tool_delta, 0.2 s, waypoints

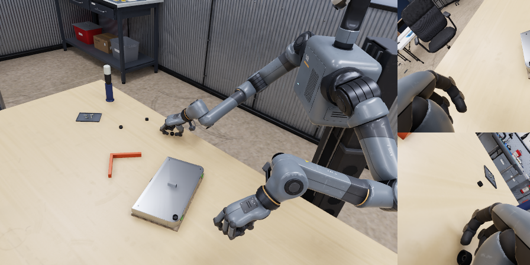R -58 843 1170, -5 97 22, -98 -8 16, 15, tips 18 24 108, 26 68 109, 6 44 74, -13 40 67. L 156 663 494, 0 100 1, 96 0 26, 15, tips 17 -25 107, 26 -68 109, 6 -44 75, -13 -41 66. Base. Camera 848, 5 57 82, 100 -9 0

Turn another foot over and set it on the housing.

R498501500496481499501t500500500i500500500m500500500r500500500 L500500500500500500500t500499500i500500500m500500500r500500499 B500500500
